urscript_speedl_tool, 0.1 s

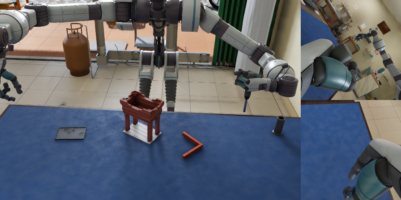R -586 719 1135, 42 88 21, -59 44 -68, 8, tips 22 38 153, 23 79 155, 9 55 93. L 415 735 1337, -71 0 71, 71 -2 70, 0, tips 48 -80 126, 30 -52 80, 7 -50 80. Base. Camera 1803, 0 55 83, 100 0 0

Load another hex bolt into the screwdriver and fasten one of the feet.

speedl(in_tool([0.000, 0.000, 0.000, 0.00, 0.00, 0.00]), a=5) # right
rq_move(238) # right
set_thumb([0.000, 0.000, 0.000]) # right
set_index([0.000, 0.000, 0.000]) # right
set_middle([0.000, 0.000, 0.000]) # right
speedl(in_tool([0.000, 0.000, 0.000, 0.00, 0.00, 0.00]), a=5) # left
rq_move(255) # left
set_thumb([0.000, 0.000, 0.000]) # left
set_index([0.000, 0.000, 0.000]) # left
set_middle([0.000, 0.000, 0.000]) # left
set_base([0.000, 0.022, 0.01])
